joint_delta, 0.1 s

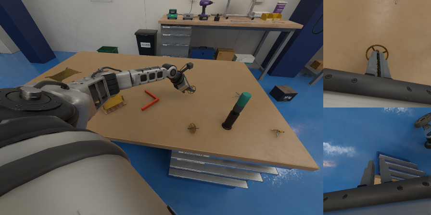R joints 90 59 -88 66 90 -92 124, 507 -452 191, 0 1 -100, -89 45 0, 14. L joints 54 49 -60 68 80 -38 -31, 642 320 87, 65 -29 -70, -56 -81 -19, 4. Torso joints 397. Base. Head 42 45. Camera 100 55 513, 52 48 -71, 68 -74 0

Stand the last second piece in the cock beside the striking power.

L508507503512498488508496 B500500500 E500500
